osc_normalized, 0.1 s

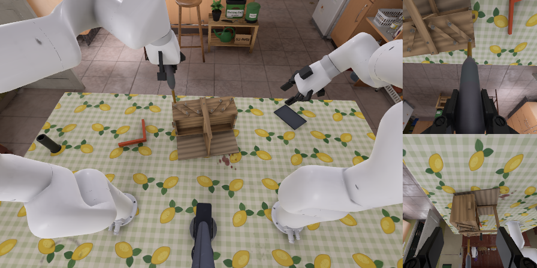R 480 -326 254, 0 57 -82, -100 -1 0, 75. L 485 147 369, 34 1 -94, -3 100 0, 32. Camera -89 3 796, 55 2 -83, 4 -100 0

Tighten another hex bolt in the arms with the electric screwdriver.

[0.000, 0.000, 0.000, 0.000, 0.000, 0.000, -0.68, 0.001, 0.000, 0.006, 0.000, 0.000, 0.000, 0.98]
